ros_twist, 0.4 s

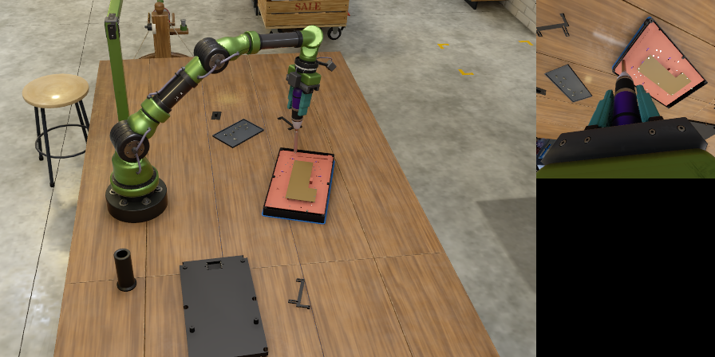R 483 172 946, -15 -9 -98, 50 -86 0, 39. Camera 143 -1389 1902, 13 78 -61, 99 -14 3

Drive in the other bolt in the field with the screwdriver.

twist: {linear: {x: -0.008, y: -0.020, z: 0.002}, angular: {x: 0.00, y: 0.00, z: 0.00}}
gripper: {position: 0.001}
